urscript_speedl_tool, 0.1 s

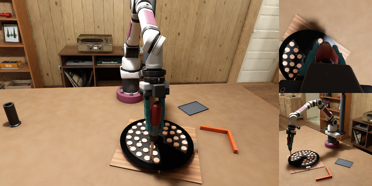R 62 336 440, 7 96 -25, -95 -1 -30, 32. Camera 520, 2 46 89, 100 -4 0

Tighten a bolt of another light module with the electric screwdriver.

speedl(in_tool([0.003, -0.007, 0.000, 0.00, 0.00, 0.00]), a=5)
rq_move(192)
